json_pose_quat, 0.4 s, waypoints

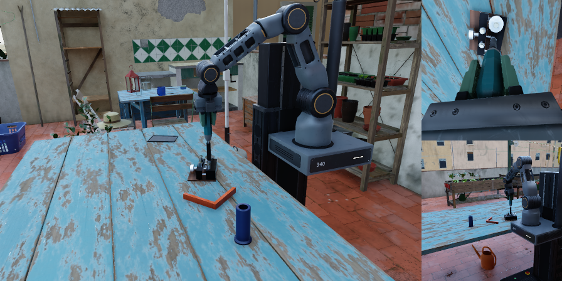R -31 -408 982, -18 2 -98, 8 100 1, 29. Base. Camera 1003 -742 1277, -90 30 -32, 32 95 -3
{"arm": {"position": [-0.031, -0.408, 0.982], "rotation": [0.088, -0.038, -0.995, -0.009], "gripper": 0.029}, "base": [0.000, 0.000, 0.000]}

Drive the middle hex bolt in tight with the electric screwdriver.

{"arm": {"position": [-0.031, -0.408, 0.976], "rotation": [0.089, -0.039, -0.995, -0.008], "gripper": 0.000}}
